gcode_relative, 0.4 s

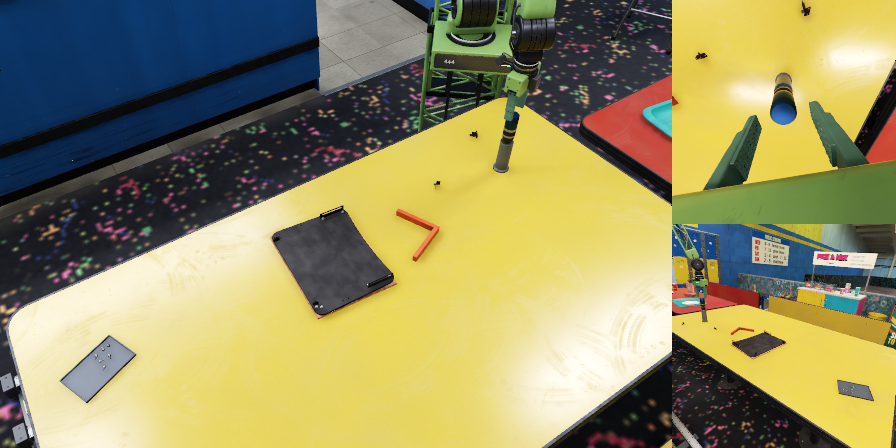R 591 122 971, 0 0 -100, -89 47 0, 64. Base. Camera 1994 -110 1971, -66 -14 -73, -17 98 -3

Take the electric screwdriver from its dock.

G91 G1 X0.8 Y-0.2 Z-35.5 A0.0 B0.0 C0.0 S51.1
